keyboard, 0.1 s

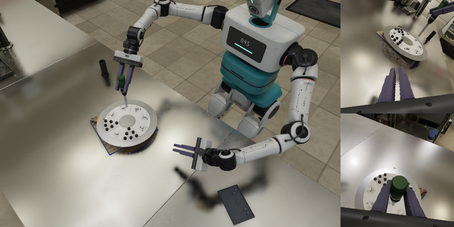R -216 794 833, -24 71 -66, -94 0 35, 30. L 42 928 597, -70 49 52, 20 -57 80, 10. Base. Camera 1025, 1 76 65, 100 -1 0

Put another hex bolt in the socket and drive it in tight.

R> a6 f8 w6 x30 L> d6 f1 s5 i2 q2 l3
